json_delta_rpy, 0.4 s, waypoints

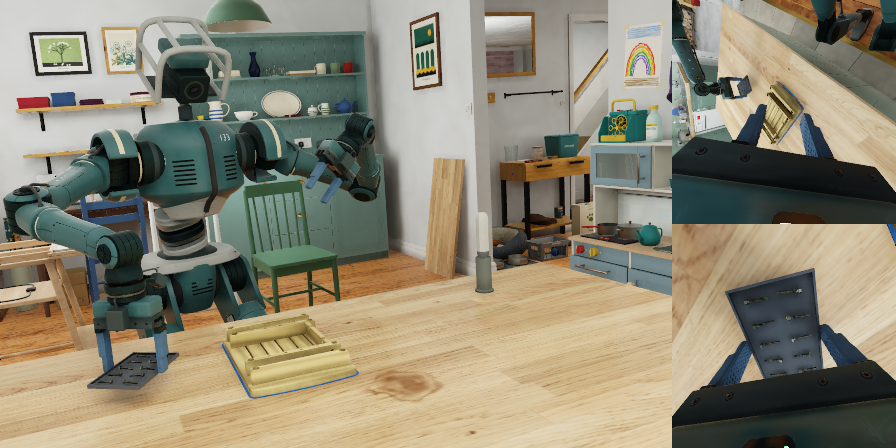R 541 -370 56, 0 -1 -100, 75 66 0, 96. L 375 172 290, 0 -70 -71, 0 71 -70, 48. Base. Camera 1581 -668 447, -79 58 -16, 60 80 -8

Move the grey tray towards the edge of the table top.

{"right": {"position": {"x": -45.2, "y": 27.0, "z": 7.5}, "rotation": {"roll": 0.3, "pitch": 0.0, "yaw": 24.3}, "grip": 0.72}, "left": {"position": {"x": -0.6, "y": 0.5, "z": -0.1}, "rotation": {"roll": 0.0, "pitch": -0.1, "yaw": 0.0}}}
